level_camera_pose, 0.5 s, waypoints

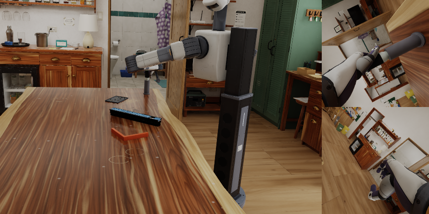R 210 272 2535, -25 87 43, -68 -47 56, 26, tips 16 19 106, 17 76 107, 6 44 74, -10 40 66, -21 39 60. L -119 417 2331, -85 32 43, -47 -5 -88, 0, tips 66 -96 78, 22 -63 98, 4 -56 92, -12 -52 86, -30 -53 80. Base. Camera 574, 1 28 96, 100 -5 0
R552568884475587543432453556026t500500500i500500500m500500500r500500500l500500500 L470604833415532543453495412000t500500500i500500500m500500500r500500500l500500500 B500500500

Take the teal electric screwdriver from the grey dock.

Rt500501500m500500499r500501500 L470587834415532543453495412000t499500502i500504498m500503497r500502498l500500499 B501499500
